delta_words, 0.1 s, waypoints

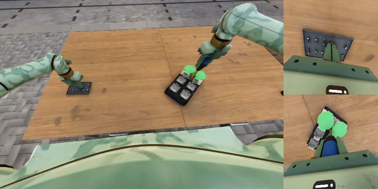R 325 380 376, 1 100 1, 100 -1 9, 36. L -417 545 345, 0 100 0, 100 0 -3, 3. Base. Camera 561, 0 89 46, 100 0 0

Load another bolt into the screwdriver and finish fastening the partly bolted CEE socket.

R down 5 tipaway 0 close 10 L right 1 away 1 cw 1 close 2 B500501500
